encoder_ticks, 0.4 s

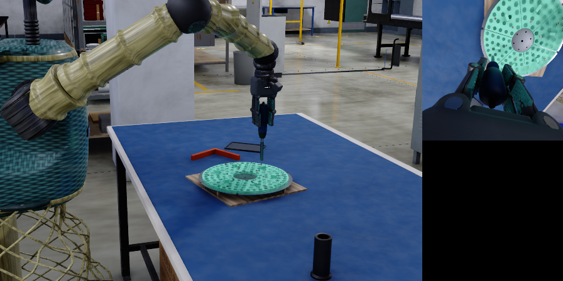R joints 125 15 53 89 -52 -69 -44, 783 33 196, 0 1 -100, -99 -15 0, 34. Torso joints 513. Base. Camera 370 -1765 646, 12 95 -27, 99 -13 0
3476,2217,2652,3058,1454,1266,1550,34,513,0,0,2048

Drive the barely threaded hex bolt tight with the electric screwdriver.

3473,2216,2648,3061,1451,1275,1552,24,513,0,0,2048
